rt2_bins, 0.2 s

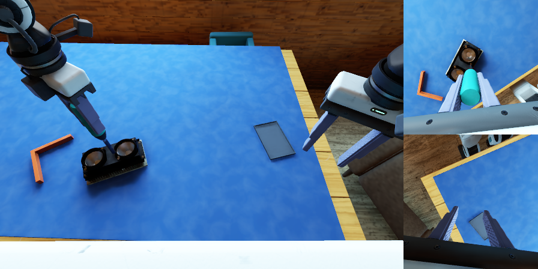R 340 -260 246, 0 0 -100, 53 85 0, 60. L 423 261 234, -1 0 -100, -52 -85 0, 33. Base. Head 0 56. Camera 141 0 605, 56 0 -83, 0 -100 0

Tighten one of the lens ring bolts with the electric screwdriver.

0 128 128 128 128 128 128 135 128 128 119 128 128 128 254 128 128 128 128 128
